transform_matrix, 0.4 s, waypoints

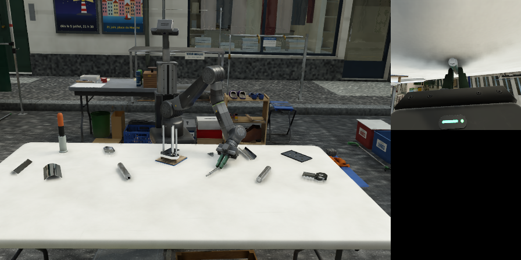R 662 127 775, 53 -62 -58, 76 65 0, 11. Base. Camera 2263 -448 1518, -92 25 -31, 26 97 2
matrix: -0.379 0.756 0.533 0.662 0.434 0.654 -0.619 0.127 -0.817 -0.004 -0.577 0.775; gripper: 0.011
base: 0.000 0.000 0.000

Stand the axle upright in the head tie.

matrix: -0.413 0.775 0.478 0.657 0.525 0.632 -0.570 0.112 -0.744 0.016 -0.668 0.834; gripper: 0.000
